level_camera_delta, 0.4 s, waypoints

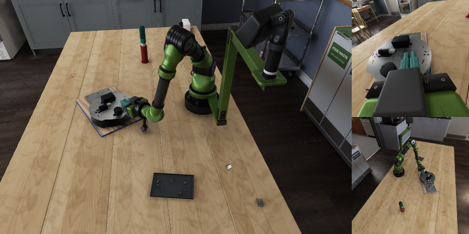R -234 692 898, -70 26 67, 69 0 72, 6. Camera 765, 0 65 76, 100 0 0

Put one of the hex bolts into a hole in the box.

R500488501500500500494
